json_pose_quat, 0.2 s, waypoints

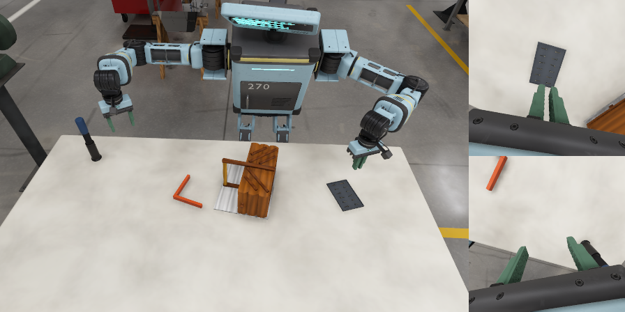R 356 -592 1025, 0 0 -100, 52 -85 0, 68. L 460 330 950, 0 0 -100, 34 -94 0, 9. Base. Camera 1283 -98 1823, -70 -4 -71, -5 100 0
{"right": {"position": [0.356, -0.592, 1.025], "rotation": [0.001, -0.963, -0.271, 0.000], "gripper": 0.068}, "left": {"position": [0.460, 0.330, 0.950], "rotation": [0.000, -0.985, -0.173, -0.001], "gripper": 0.009}, "base": [0.000, 0.000, 0.000]}

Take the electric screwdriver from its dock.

{"right": {"position": [0.330, -0.683, 1.035], "rotation": [0.002, -0.954, -0.301, -0.003], "gripper": 0.073}, "left": {"position": [0.459, 0.330, 0.950], "rotation": [0.001, -0.984, -0.177, 0.001], "gripper": 0.010}}
